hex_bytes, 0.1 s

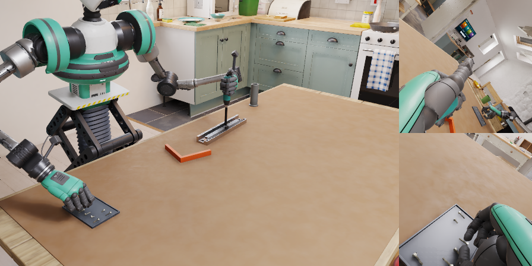R -330 636 897, 19 97 15, 92 -12 -37, 0, tips 18 35 107, 18 59 108, 6 43 74, -10 41 66, -22 39 60. L 72 434 1488, -82 -2 -58, -58 2 82, 0, tips 65 -95 79, 22 -49 84, 5 -46 84, -11 -41 81, -29 -53 80. Base. Camera 658, 0 41 91, 100 -1 0

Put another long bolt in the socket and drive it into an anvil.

800800800800800800FE28008008008008008008008008008008008008008008008348027FE800800800FFF800800800800800800800800800800800800800800800800800800
